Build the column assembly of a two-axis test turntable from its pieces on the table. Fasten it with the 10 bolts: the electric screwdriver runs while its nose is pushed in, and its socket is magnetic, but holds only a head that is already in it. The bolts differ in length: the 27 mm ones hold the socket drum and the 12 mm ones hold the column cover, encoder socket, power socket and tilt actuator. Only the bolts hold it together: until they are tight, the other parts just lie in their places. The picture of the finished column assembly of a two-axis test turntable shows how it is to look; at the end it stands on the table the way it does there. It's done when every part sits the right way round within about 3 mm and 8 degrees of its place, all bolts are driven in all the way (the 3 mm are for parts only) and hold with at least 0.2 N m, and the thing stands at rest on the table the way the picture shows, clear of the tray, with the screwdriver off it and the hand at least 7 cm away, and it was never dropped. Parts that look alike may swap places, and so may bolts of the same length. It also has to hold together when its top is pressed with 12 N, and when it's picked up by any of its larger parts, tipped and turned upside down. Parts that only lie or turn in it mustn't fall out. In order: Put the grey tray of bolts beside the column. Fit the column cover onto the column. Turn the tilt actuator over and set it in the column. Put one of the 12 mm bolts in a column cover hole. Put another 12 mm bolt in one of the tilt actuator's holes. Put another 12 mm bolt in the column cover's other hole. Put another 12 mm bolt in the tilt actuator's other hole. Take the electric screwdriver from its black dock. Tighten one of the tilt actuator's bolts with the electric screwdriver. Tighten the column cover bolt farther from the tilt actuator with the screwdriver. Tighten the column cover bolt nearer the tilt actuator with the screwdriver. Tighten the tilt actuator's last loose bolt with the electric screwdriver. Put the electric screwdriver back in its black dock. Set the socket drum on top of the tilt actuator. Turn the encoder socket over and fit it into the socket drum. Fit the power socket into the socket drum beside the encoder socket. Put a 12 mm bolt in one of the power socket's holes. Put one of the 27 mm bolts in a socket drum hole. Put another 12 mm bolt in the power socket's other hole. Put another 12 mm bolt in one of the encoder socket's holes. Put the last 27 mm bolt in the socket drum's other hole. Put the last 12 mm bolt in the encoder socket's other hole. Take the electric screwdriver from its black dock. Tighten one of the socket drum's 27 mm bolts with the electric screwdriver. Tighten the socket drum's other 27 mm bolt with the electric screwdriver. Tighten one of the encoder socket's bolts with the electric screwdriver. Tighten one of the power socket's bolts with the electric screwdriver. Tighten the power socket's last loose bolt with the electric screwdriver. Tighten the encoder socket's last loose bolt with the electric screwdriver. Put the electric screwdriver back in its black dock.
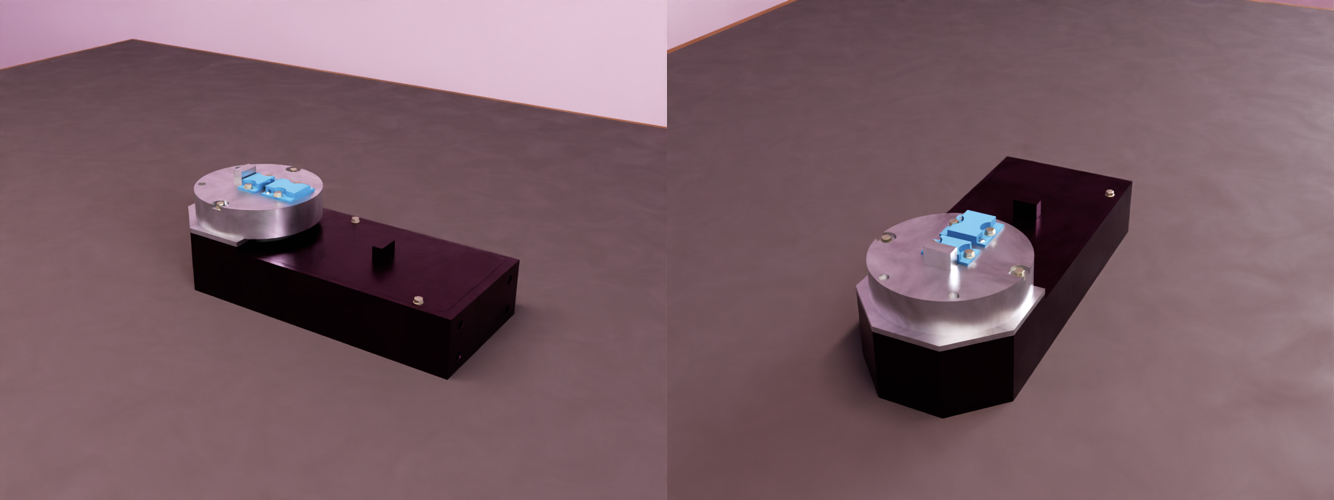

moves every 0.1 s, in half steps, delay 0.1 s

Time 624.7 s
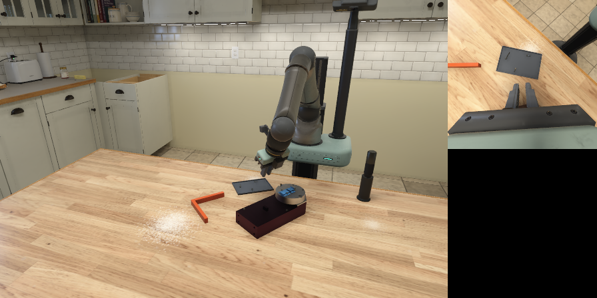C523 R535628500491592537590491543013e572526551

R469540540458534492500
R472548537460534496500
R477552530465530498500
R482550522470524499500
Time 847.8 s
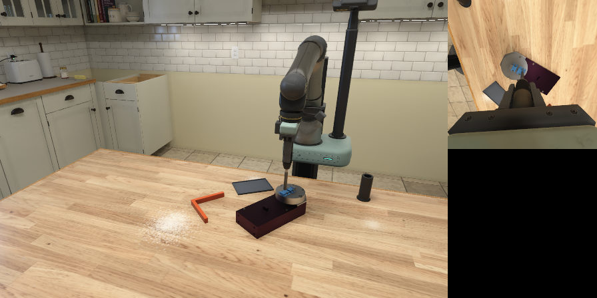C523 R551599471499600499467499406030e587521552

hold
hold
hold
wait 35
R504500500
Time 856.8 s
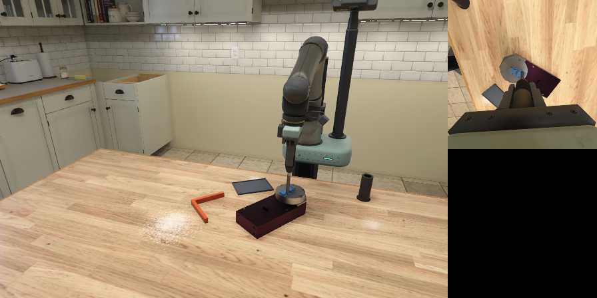C523 R553602470499600499467499406030e587521551

R500502500
R500504500
R500506500
R502510499
R502510499
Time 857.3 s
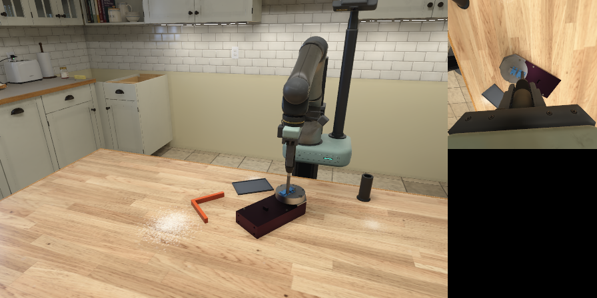C523 R553602470499600499467499406030e587521551

R502512499
hold
R500510500501500497500
hold
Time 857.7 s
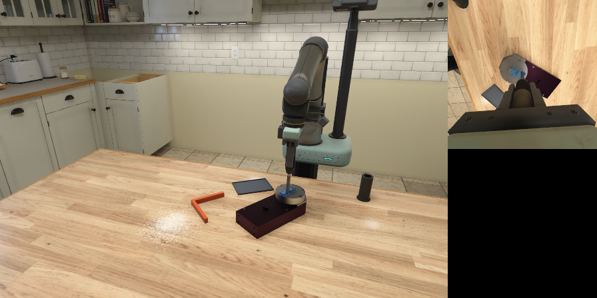C523 R553602470499600499467499406030e587522551

R502510499
hold
hold
hold
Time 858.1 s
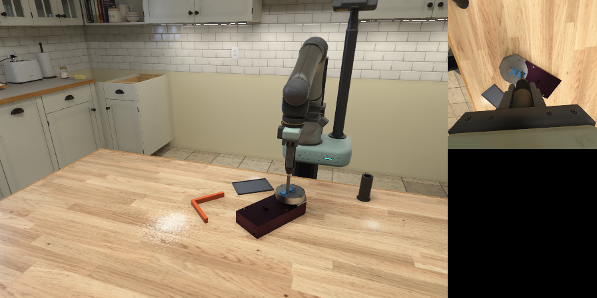C523 R553603470500600500467500406030e587522551

hold
hold
R500510500
hold
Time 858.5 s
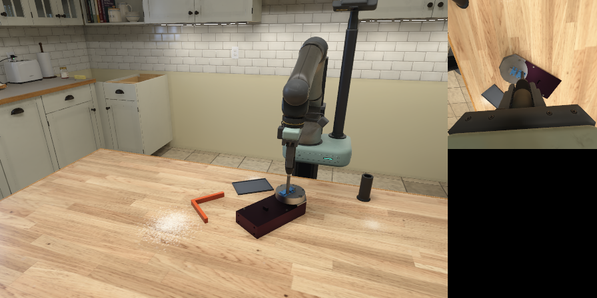C523 R553603470500600500467500406030e587522551

hold
hold
hold
hold
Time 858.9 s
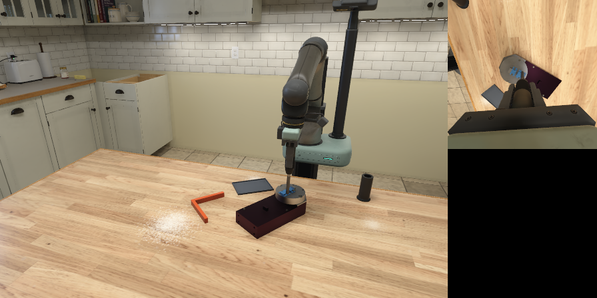C523 R553603470500600500467500406030e587522550

hold
R502510499
hold
hold
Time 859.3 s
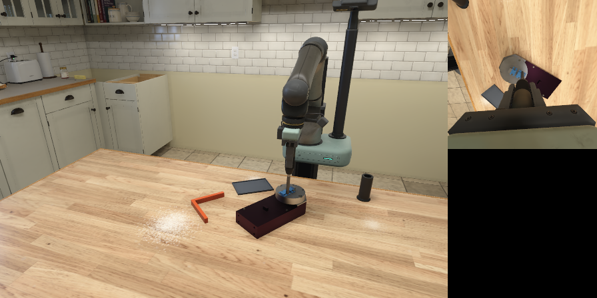C523 R553603470500600500467500406030e587522550

hold
hold
hold
hold
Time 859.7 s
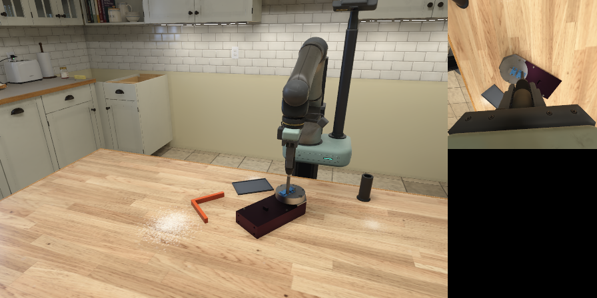C523 R553603470500600500467500406030e587522550

R500510500
hold
hold
hold
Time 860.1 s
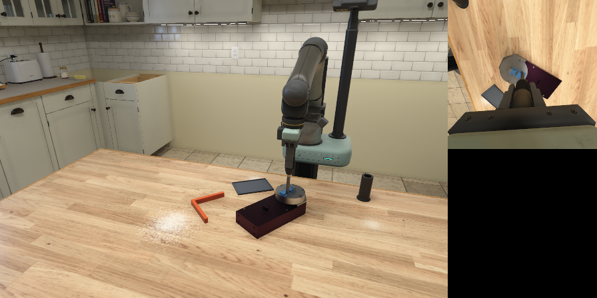C523 R553603470500600500467500406030e587522550

hold
hold
R503510501
hold
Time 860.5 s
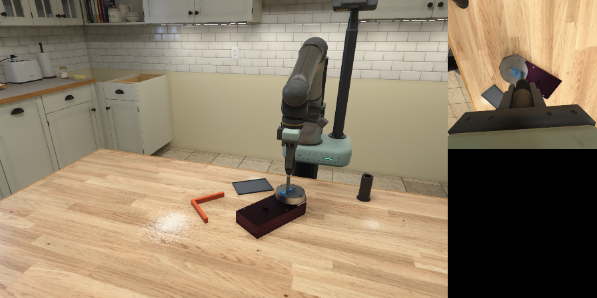C523 R553603470500600500467499406030e587522550

hold
hold
hold
hold
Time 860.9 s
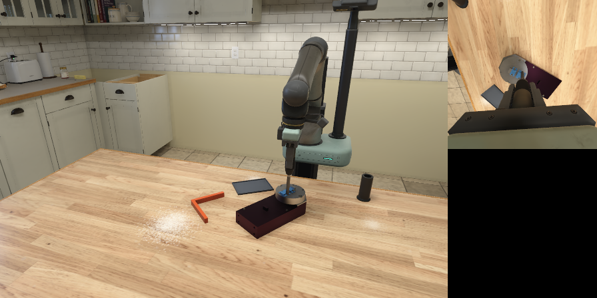C523 R553603470500600499467499406030e587522551

R502510499
hold
hold
hold
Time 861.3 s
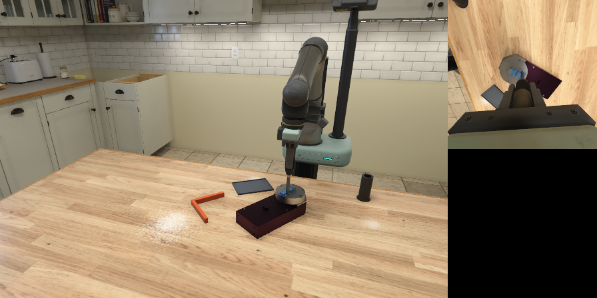C523 R553604470500600500467500406030e587522550

hold
hold
hold
hold
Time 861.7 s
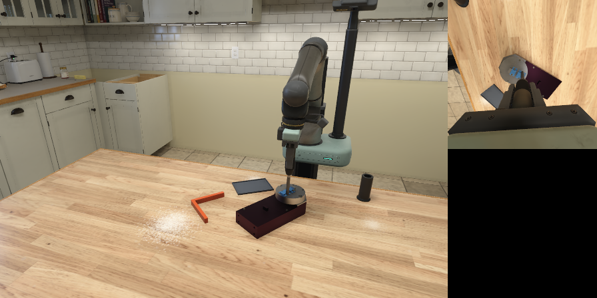C523 R553604470500600500467500405030e587522550

hold
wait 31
R500506500
R501502502
R501496502
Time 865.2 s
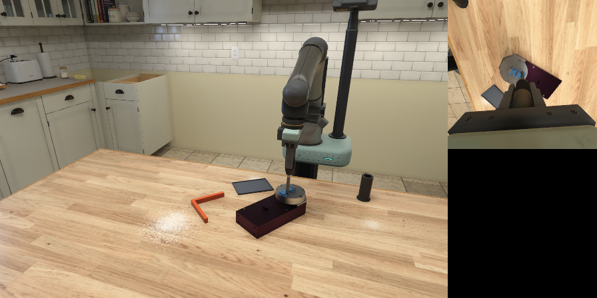C523 R553603470500600500467500406030e587522551

R502490504
R505482504
R508476512
R514480518
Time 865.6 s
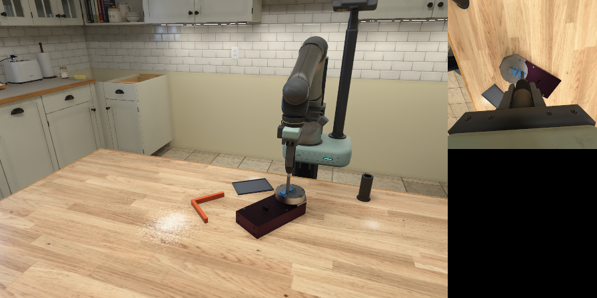C523 R554600471500600499467499406030e588520552

R516486519
R518492518
R514500515
R506504508
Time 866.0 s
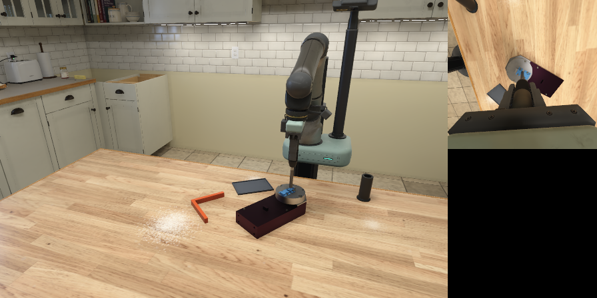C523 R557598475500600500467500406030e590517556

hold
hold
hold
hold
hold
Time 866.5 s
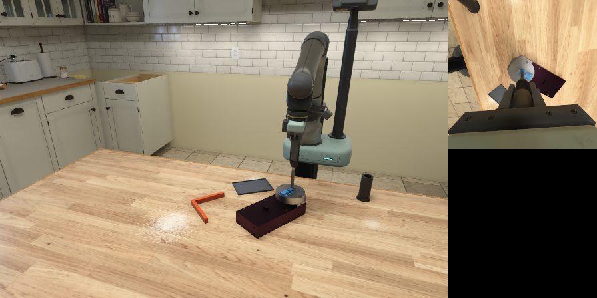C523 R558599475500600500467500406030e590517556

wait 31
R502500499
R505502497
R507504496
R507504496
R507504496
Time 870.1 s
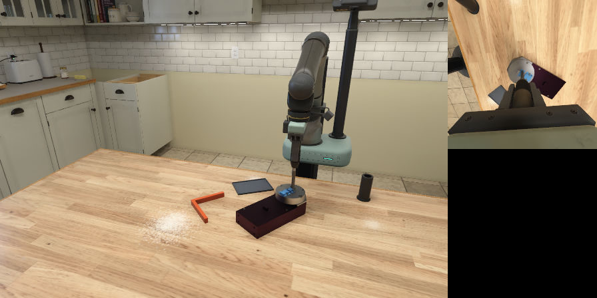C523 R559600475500600500467500406030e590517556

R504504498
hold
R500502500
R500502500
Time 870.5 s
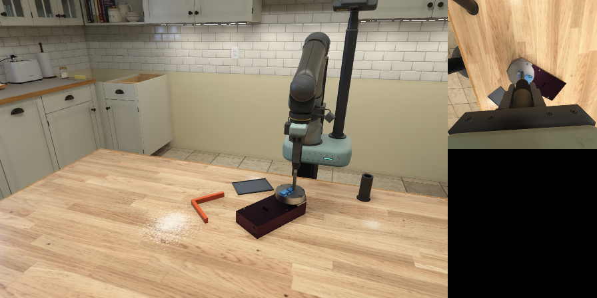C523 R559601474500600500467500406030e590518555

R498502501
R497502499
hold
hold
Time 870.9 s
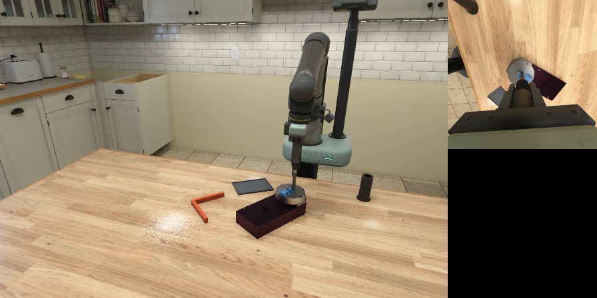C523 R559601474500600500467500406030e590518555

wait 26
R500502500
R500504500
R500506500
hold
R499506498
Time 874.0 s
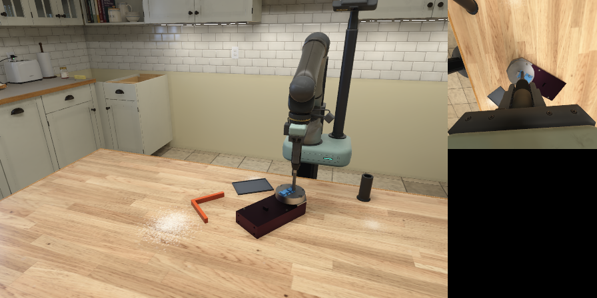C523 R559601474500600500467500406030e590518555

R499508498
hold
R500508500
R500510500
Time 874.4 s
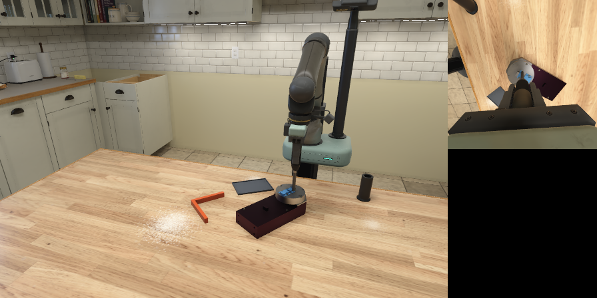C523 R559602474500600500467499406030e590518555

R502512499
hold
R500508500
hold
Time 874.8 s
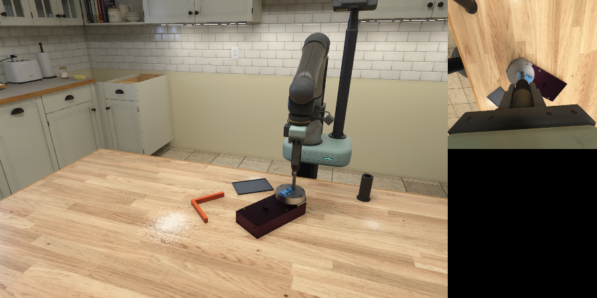C523 R559602474500600500467500406030e590518555

hold
hold
hold
R499510498
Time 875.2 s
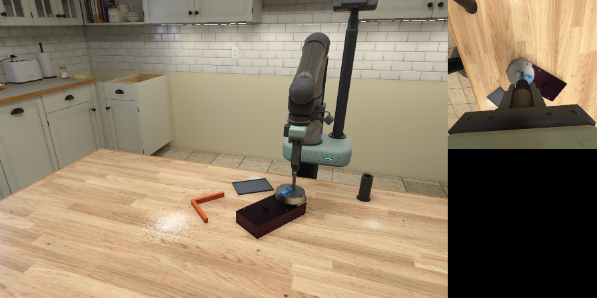C523 R559603474500600500467500406030e590518555

hold
hold
hold
hold
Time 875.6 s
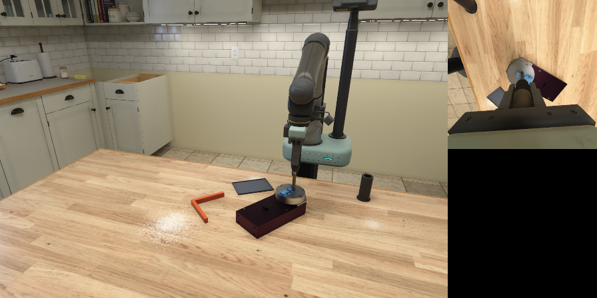C523 R559603474500600500467500406030e590518554

hold
hold
hold
hold
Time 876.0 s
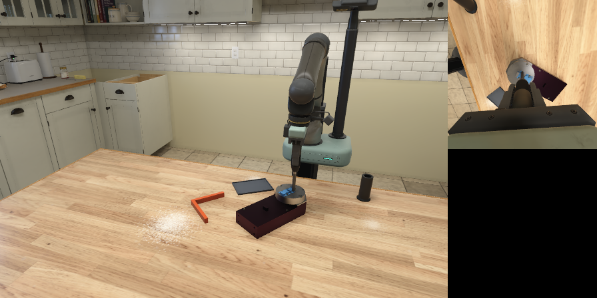C523 R559603474500600500467500406030e590518554

hold
R502508499
hold
hold
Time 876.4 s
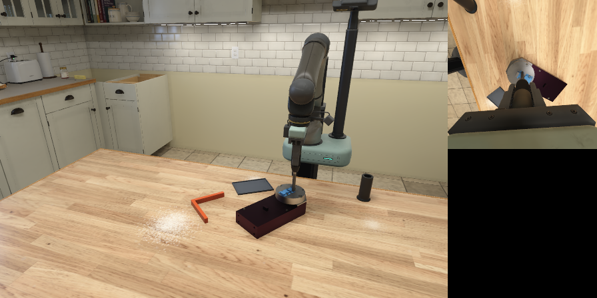C523 R559603474500600500467500406030e590518554

hold
hold
R500508500
hold
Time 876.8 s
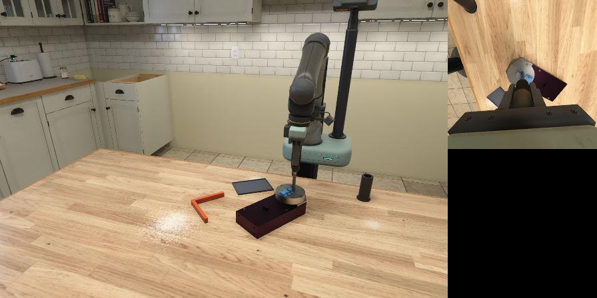C523 R559603474500600500467500406030e590518554

hold
R500508500
hold
hold
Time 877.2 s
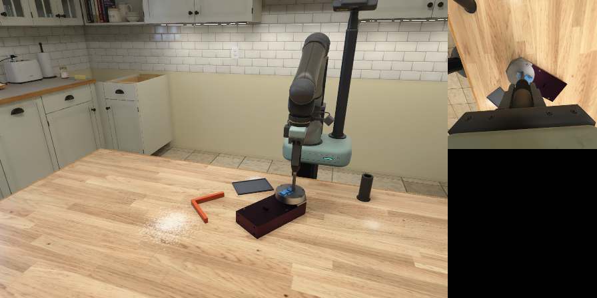C523 R559603474500600500467500406030e590518555

hold
R502510499
hold
hold
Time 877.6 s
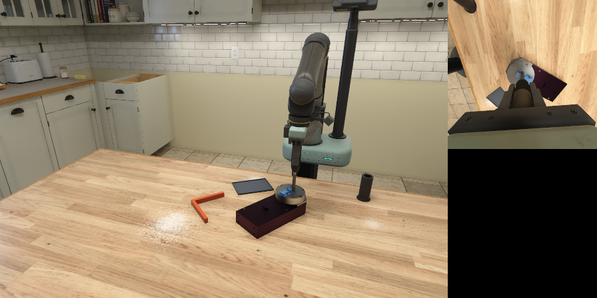C523 R559603474500600500467500406030e590518554

hold
hold
R499508498
hold
